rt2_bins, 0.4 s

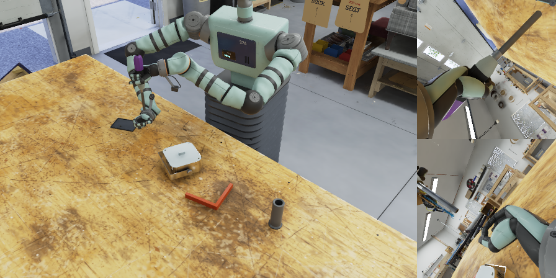R 543 -150 148, 36 89 27, 93 -37 0, 0, tips 15 34 90, 16 42 92, 6 36 59. L 591 -163 362, 98 -15 -9, 16 99 6, 0, tips 30 -55 86, 16 -30 60, 4 -29 59. Base. Camera 1424 748 1026, -65 -45 -61, -56 83 0

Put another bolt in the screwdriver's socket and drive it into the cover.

0 128 128 128 128 128 128 255 128 128 128 128 128 128 128 128 128 115 128 102 134 107 145 255 129 128 128 128 128 128 128 128 128 128 128 128
